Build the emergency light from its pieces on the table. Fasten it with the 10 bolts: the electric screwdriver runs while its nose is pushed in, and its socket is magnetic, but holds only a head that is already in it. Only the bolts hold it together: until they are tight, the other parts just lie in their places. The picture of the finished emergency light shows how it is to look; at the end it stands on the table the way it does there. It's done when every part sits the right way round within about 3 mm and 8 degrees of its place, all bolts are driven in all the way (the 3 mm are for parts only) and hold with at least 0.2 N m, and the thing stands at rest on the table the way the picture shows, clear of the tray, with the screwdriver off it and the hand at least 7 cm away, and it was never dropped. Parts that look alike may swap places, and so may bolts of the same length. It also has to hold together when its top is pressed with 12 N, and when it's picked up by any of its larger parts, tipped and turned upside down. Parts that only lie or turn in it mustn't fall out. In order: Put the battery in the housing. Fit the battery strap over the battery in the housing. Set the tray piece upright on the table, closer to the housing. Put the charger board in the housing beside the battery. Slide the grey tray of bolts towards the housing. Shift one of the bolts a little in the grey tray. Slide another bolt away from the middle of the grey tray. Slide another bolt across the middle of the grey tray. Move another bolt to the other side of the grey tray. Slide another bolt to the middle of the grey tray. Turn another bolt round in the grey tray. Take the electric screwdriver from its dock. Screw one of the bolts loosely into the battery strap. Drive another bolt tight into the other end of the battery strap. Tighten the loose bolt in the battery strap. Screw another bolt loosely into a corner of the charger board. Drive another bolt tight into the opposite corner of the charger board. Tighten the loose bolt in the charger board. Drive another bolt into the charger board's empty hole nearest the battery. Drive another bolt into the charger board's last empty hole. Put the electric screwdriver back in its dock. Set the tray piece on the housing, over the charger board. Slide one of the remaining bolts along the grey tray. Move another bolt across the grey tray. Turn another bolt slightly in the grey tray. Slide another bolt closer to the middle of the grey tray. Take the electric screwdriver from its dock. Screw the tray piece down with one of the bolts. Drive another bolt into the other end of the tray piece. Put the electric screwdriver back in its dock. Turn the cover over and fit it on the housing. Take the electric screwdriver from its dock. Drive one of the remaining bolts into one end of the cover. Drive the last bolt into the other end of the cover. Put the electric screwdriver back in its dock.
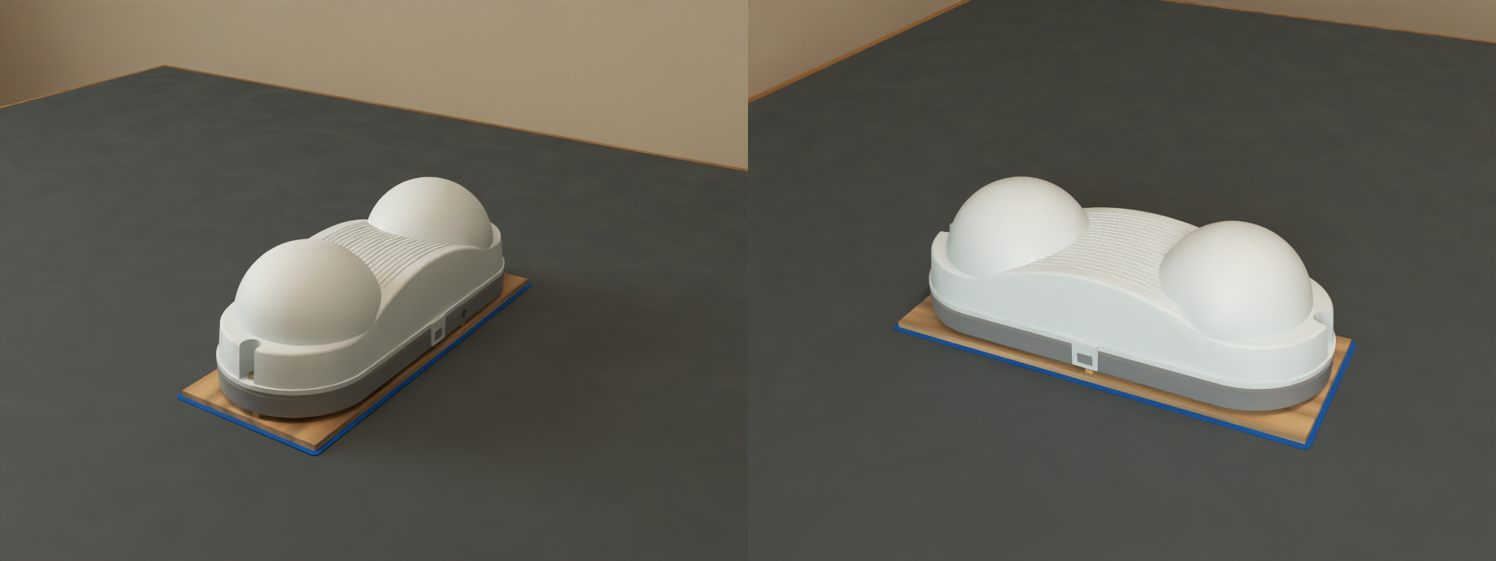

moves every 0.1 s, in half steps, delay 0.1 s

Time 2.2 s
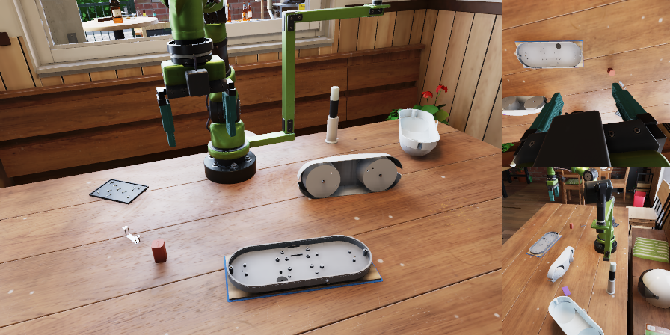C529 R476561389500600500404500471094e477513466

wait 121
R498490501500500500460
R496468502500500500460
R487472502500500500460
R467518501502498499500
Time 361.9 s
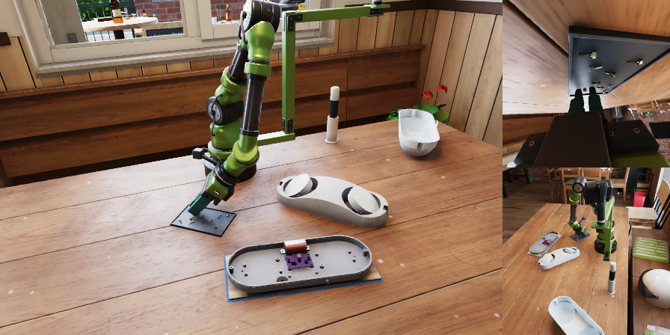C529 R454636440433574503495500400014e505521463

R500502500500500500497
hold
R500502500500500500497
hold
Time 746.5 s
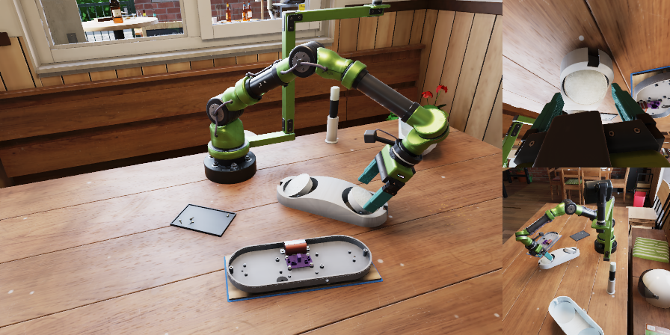C529 R566623431456587521487517402092e532544460

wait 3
R498504501
R495512503
R491516504
R491514504
R495510503
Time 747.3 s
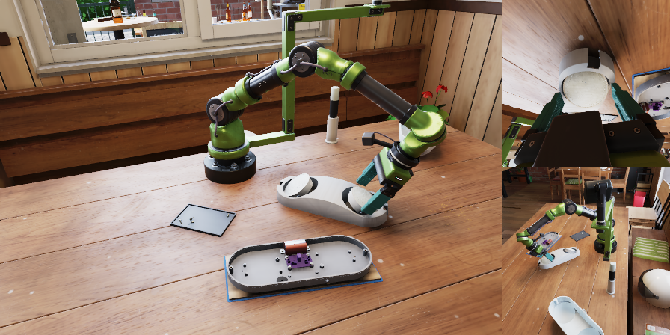C529 R565625431456587521487517402092e532544460

hold
hold
R499500498500500500493
hold
R500500500
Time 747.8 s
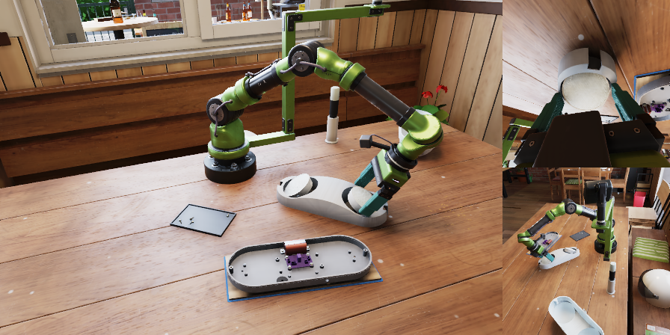C529 R564626431456587521487517402092e532544460

hold
R500500500500500500493
hold
hold
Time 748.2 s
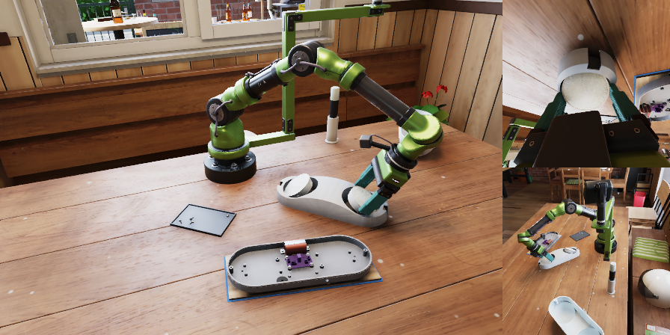C529 R564626431456587521487517402083e532544460

hold
R500500500500500500493
R500500500500500500504
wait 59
R500498500
R500494500
R498486501
R498480501
R496472502
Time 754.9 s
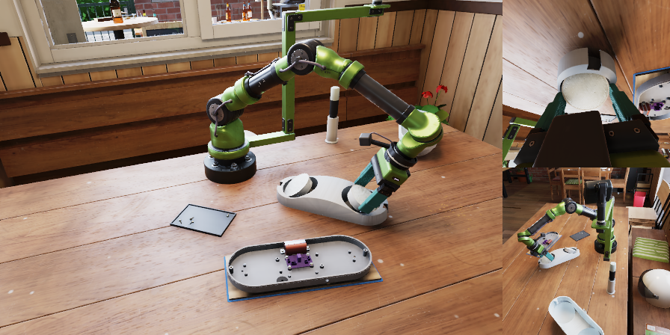C529 R564624431456587521487517402083e531543460

R495464503
R494458505
R490452507
R487446509
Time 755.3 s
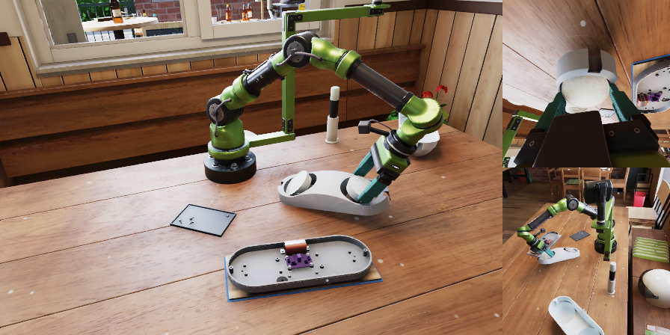C529 R563616432456587521487517402084e529539462

R484442508501502502500
R481440512
R476436514
R470436517
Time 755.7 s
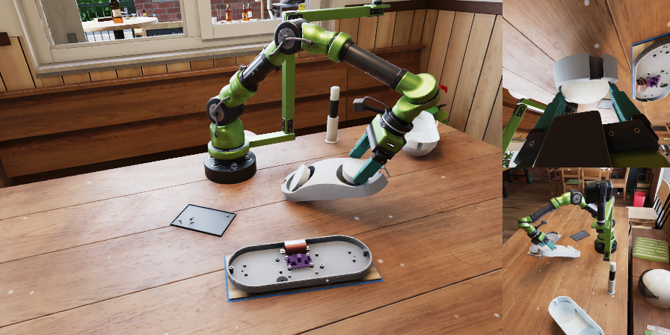C529 R559604434456587521487517402084e524532465

R467436519
R461438521
R458438523
R454442525
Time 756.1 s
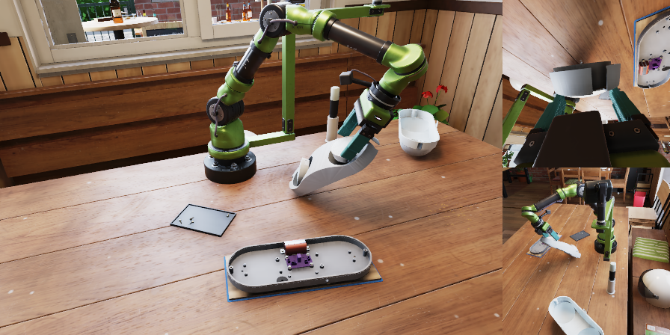C529 R552591438456587521486517402084e516523471

R452450524
R446454527
R443456528
R461454521
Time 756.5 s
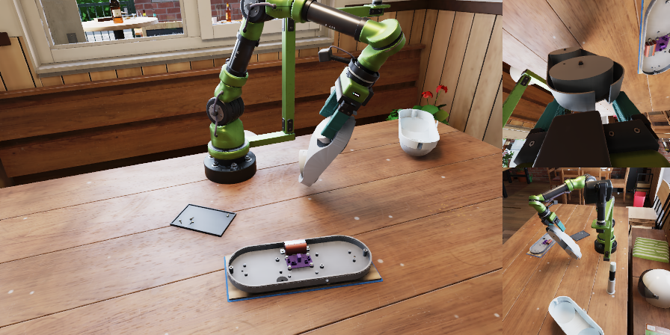C529 R539579445456587521486517402083e505515478

R483452506
R489450483496496502500
R482448460492490502500
R472458438487486502500
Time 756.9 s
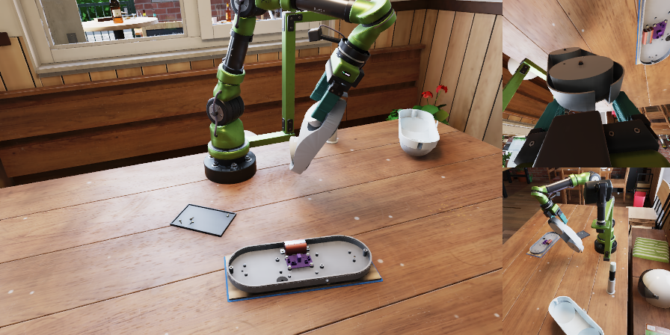C529 R535568444455587518488514402083e499512481

R461472421484482504500
R456482415480480505500
R456488412480480505500
R456492410480480505500
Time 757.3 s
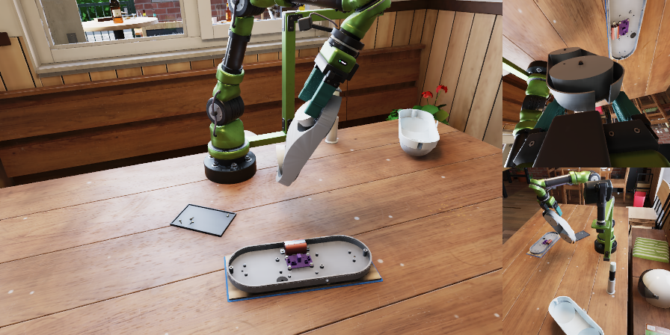C529 R526562426451587500502501400083e498512480

R456492410481480507500
R455494413481480507500
R454496411481480507500
R457498414480480510500
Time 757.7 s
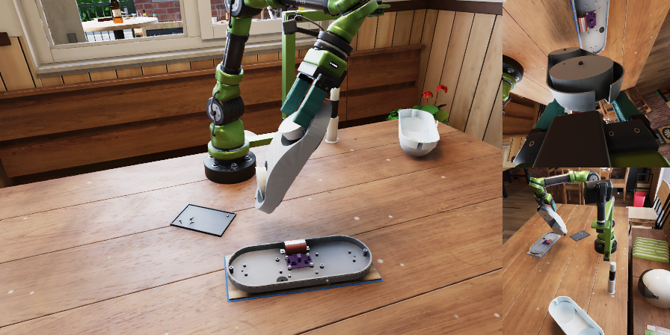C529 R516561406449584479518487403083e496512479

R459502418482482509500
R464514427485484510500
R470526439488488508500
R482536460493492504500
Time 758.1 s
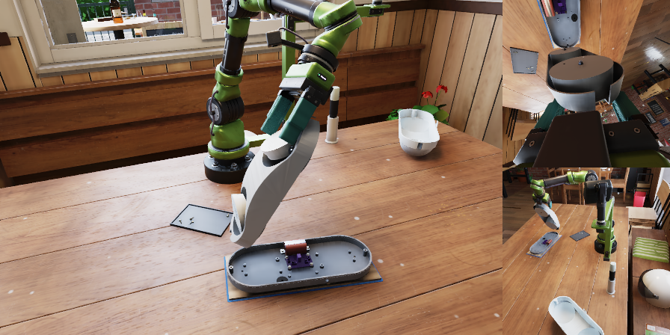C529 R507563389448576462532476408083e495512476

R493544481496498502500
R499542494
R501536497
R500522500
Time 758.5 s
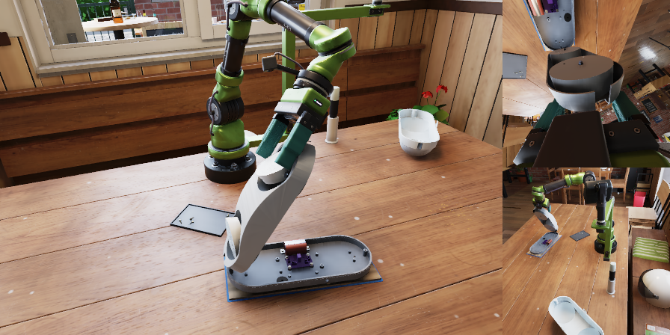C529 R506572385447574459533474409083e495513473

hold
hold
hold
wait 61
R504500503
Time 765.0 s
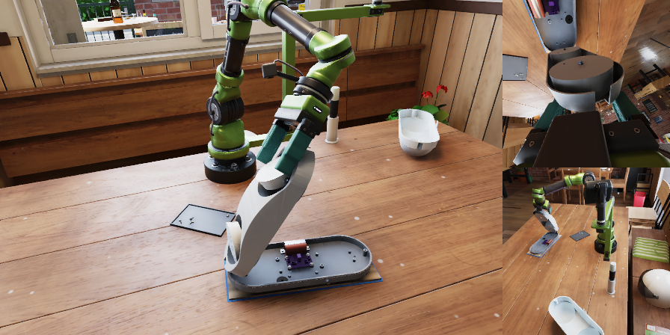C529 R506574385447575459533474409083e496513473

R506502504501500502500
R505512502
R504520500
R514518502499500507500
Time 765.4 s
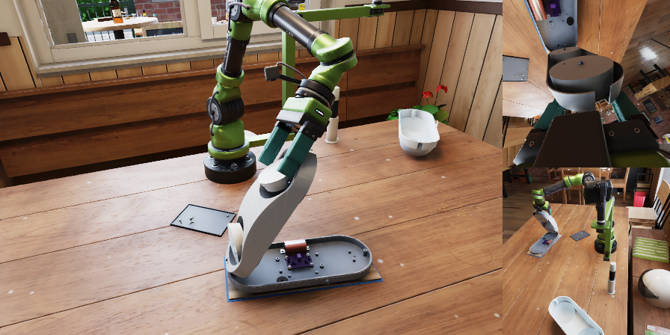C529 R507576385447575460533474409083e496514472

R526514503499500512500
R538518504499498516500
R542524504500498518500
R545530505500498518500
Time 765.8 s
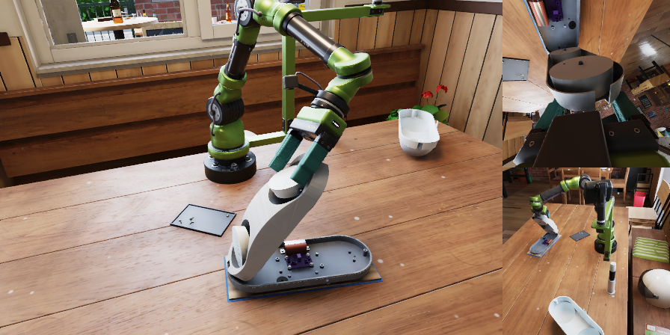C529 R513580386440569459537478410083e502516470

R543532505500498518500
R541534506501498515500
R538536505504496512500
R535540503506496508500
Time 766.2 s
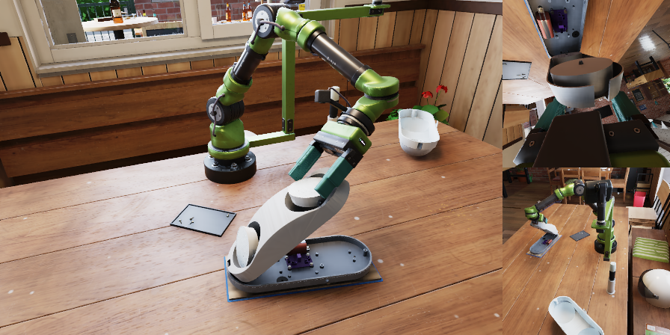C529 R523587387433561458540483410083e512523466

R532544502506496504500
R528548502508496503500
R526550503510496502500
R521550503510498502500
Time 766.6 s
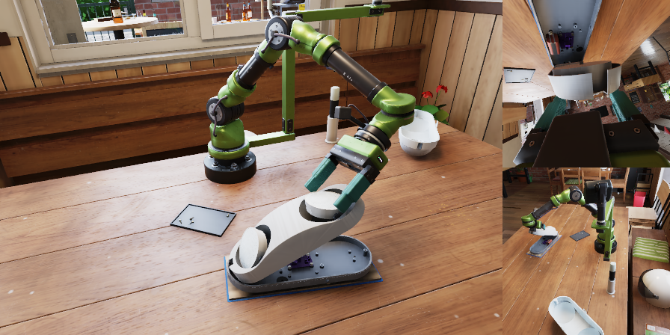C529 R531596388432561459544489411084e519529463

R523546502508498503500
R523544502508498503500
R521542501508498503500
R516540501507498501500
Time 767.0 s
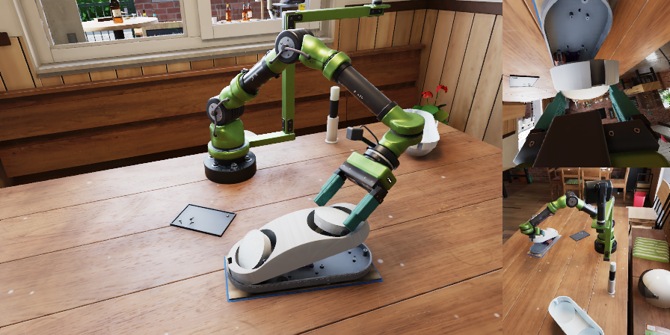C529 R536607389431562463545496411083e524536459

R513540500507500501500
R513534500507500501500
R512530501505500502500
R509526500504500500500
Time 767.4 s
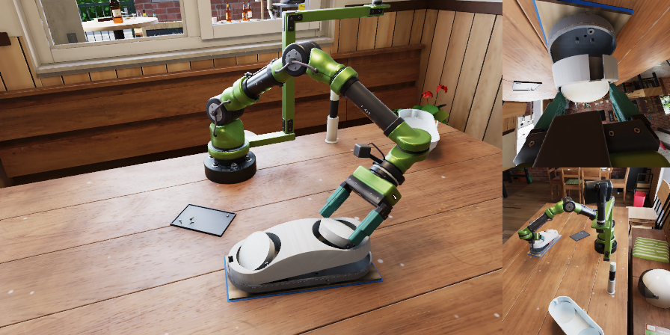C529 R539615389430563466545502411083e528543456

R507522501
R504516500503498501500
R504512498
hold
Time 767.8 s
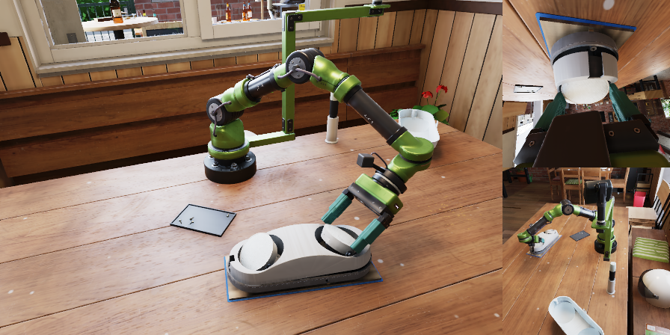C529 R540620389429563468545505411083e530547455

hold
hold
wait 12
R500500500
hold
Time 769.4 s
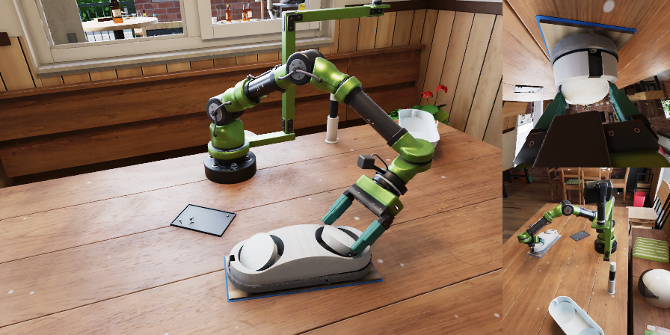C529 R540620389429563468545505411083e530547454

hold
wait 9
R501500497500500500500
R499502498502500499500
hold
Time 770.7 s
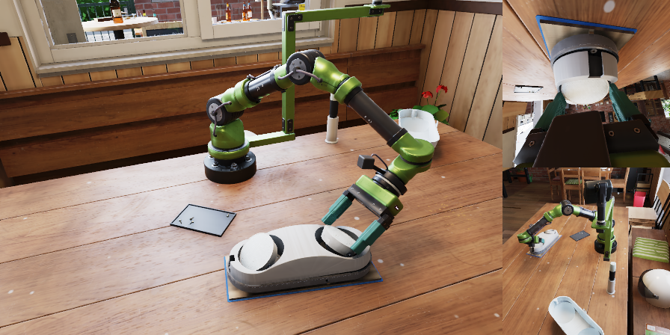C529 R540620389429563468544505411083e530548454

hold
hold
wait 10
R502502499
R502506499503500501500
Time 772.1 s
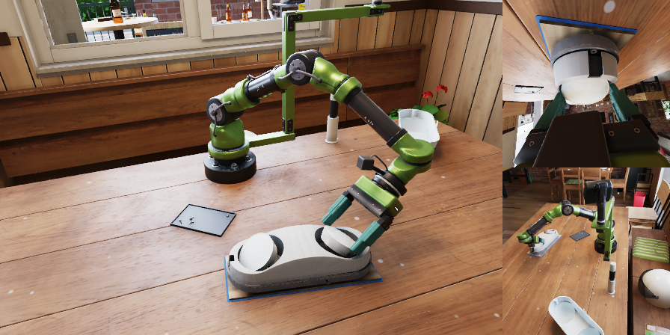C529 R540620389430564469544506411083e530547454

R502506499
R501506502
hold
hold
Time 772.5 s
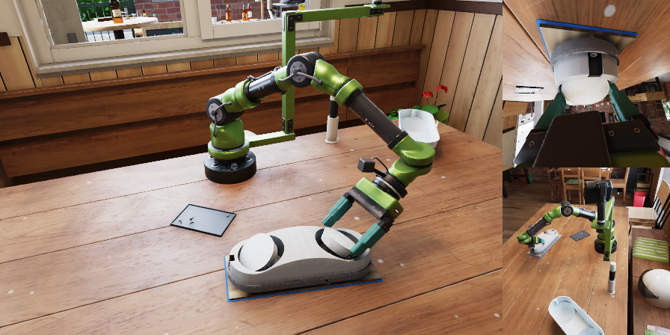C529 R540621389429564470544506411083e531549454

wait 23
R500504500502500499514
R500504500502500499508
R500502500
hold
hold
hold
hold
hold
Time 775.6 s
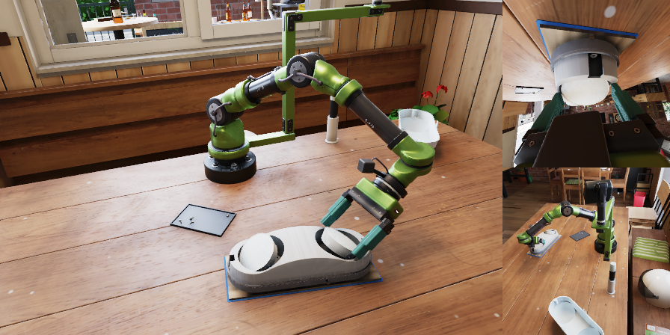C529 R540622389429564470544507411091e530549453

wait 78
R503496501
R512478505
R512460512499504498460
R487458522495518489460
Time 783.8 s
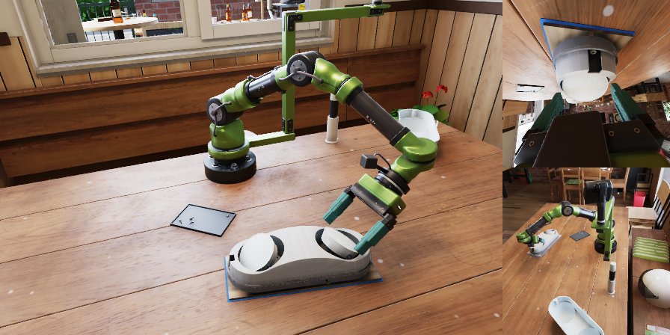C529 R542618390430564470544507410091e531548454

R454468529490534480460
R436484529488544475500
R433496527487550473460
R432502525485552474460
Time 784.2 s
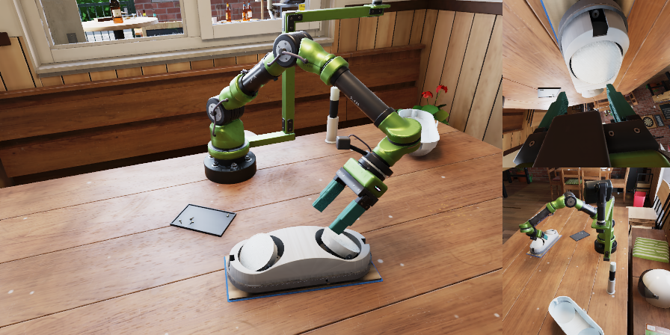C529 R534613395433572481524496403074e523537456

R432506525483552475460
R433508522484554477465
R435508521485554478500
R435506521483554479500
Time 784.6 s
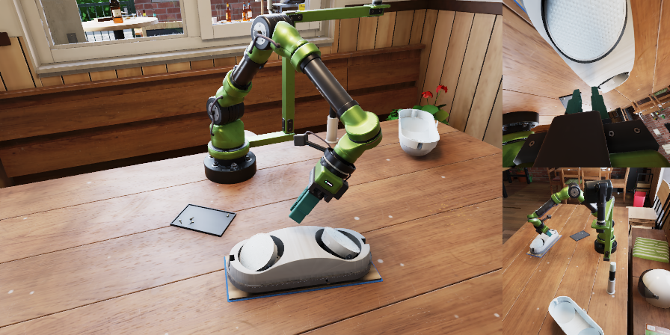C529 R517614401445584498476482405016e511528457

R433506522483554479500
R433508522482554482500
R433508522483554484500
R436508523483554484500
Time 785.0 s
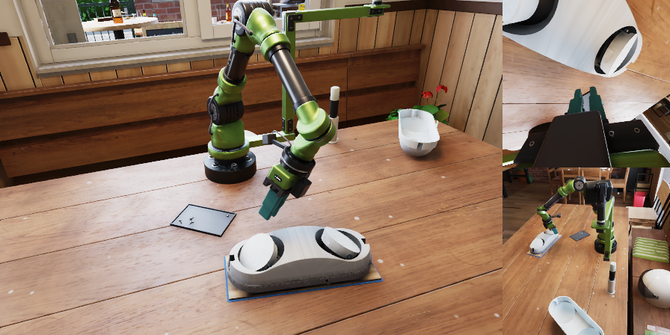C529 R502616406459591506437477426015e500520460

R433506522483556484500
R433506522484556486500
R435506521485556487500
R435506521485556487500
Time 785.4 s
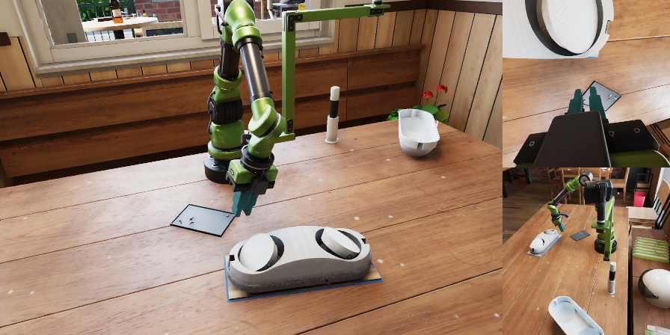C529 R487617411474596508410478462015e491515466

R435506521485552487500
R441506520487542491500
R448506517491532496500
R457504512496520497500
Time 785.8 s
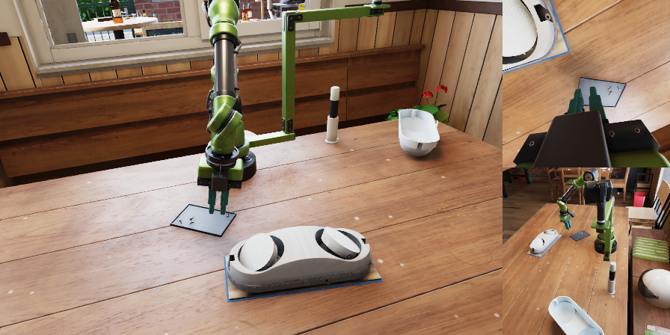C529 R473619415484599506401484499015e484512471

R467504510499508498500
R480502505
R495500503
hold
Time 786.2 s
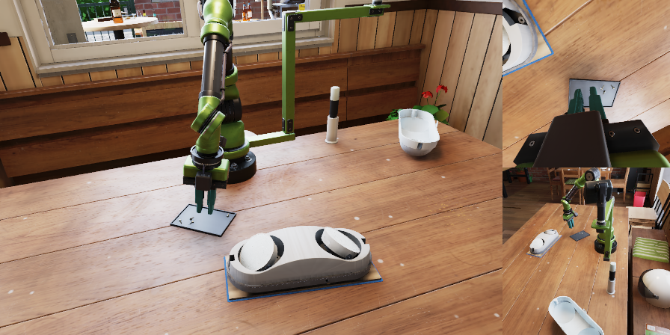C529 R467619417486599505401485506015e482511472

hold
hold
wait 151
R507504505497504499485
R518512518496508497500
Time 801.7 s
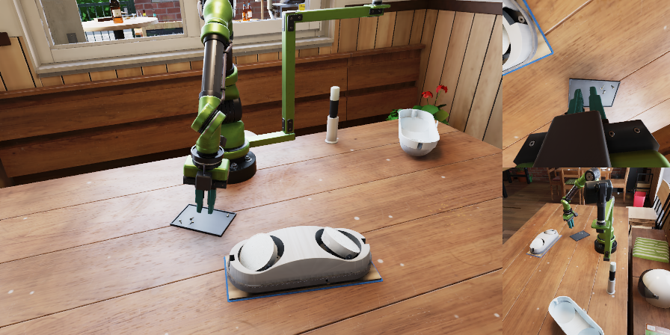C529 R468620417486599505401485506015e482511472

R530520530496514493500
R538526537495522489500
R541530538494526487500
R537532535494526487500
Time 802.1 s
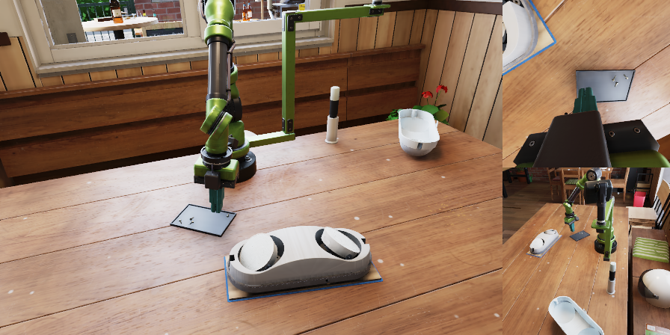C529 R475624424492600503402492520000e482510475

R532532529495524489500
R524532522496518491500
R516530514499512494500
R508528507
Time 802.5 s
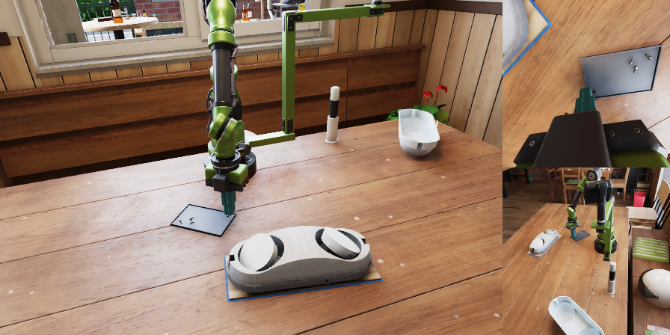C529 R481632430499600500406499535000e482510475

R504522503499502498500
hold
hold
hold
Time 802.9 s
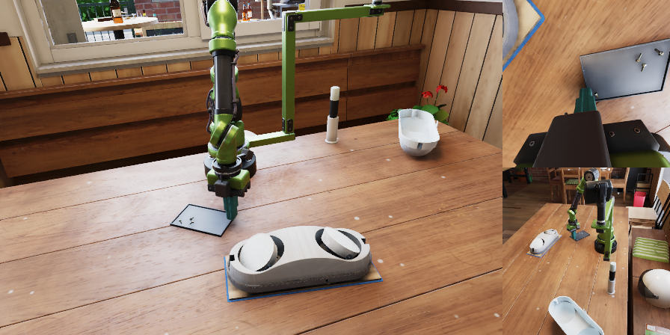C529 R482635430501600500407501537000e483512471

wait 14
R500502500
R500508500
R499512503
R496508504
